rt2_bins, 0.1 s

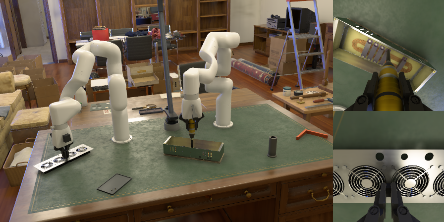R 231 -652 52, 0 0 -100, -58 81 0, 7. L 400 10 183, 1 0 -100, -12 -99 0, 32. Camera 1867 -446 856, -91 20 -36, 24 97 -5

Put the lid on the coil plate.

0 128 128 128 128 128 128 255 128 128 127 128 128 128 255
